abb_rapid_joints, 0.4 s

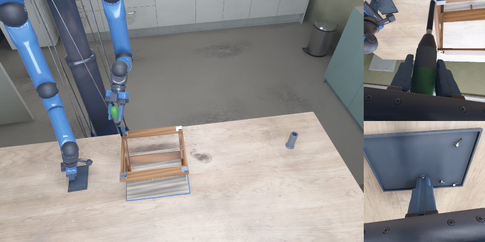R joints 1 12 57 -15 -71 105, 467 -276 783, -4 -25 -97, 98 -18 0, 0. L joints -19 -2 124 14 -85 -18, 487 22 1102, 49 -41 -77, 65 76 0, 38. Torso joints 832. Base. Camera 1428 -93 2051, -60 29 -74, 46 89 -3
T_ROB_R: MoveAbsJ [0.7,12.2,56.5,-15.4,-71.2,104.8], vmax, fine, tool0;
T_ROB_R: g_MoveTo 0.0;
T_ROB_L: MoveAbsJ [-18.9,-1.7,124.5,13.6,-84.7,-18.1], vmax, fine, tool0;
T_ROB_L: g_MoveTo 38.0;
Set_torso [832.0];
Set_base [0.0,0.0,0.0];

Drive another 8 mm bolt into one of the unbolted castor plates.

T_ROB_R: MoveAbsJ [1.5,11.3,59.1,-15.3,-72.7,103.5], vmax, fine, tool0;
T_ROB_R: g_MoveTo 15.0;
T_ROB_L: MoveAbsJ [-18.8,-1.7,124.3,13.6,-84.5,-18.1], vmax, fine, tool0;
T_ROB_L: g_MoveTo 28.6;
Set_base [-0.1,-0.1,0.0];
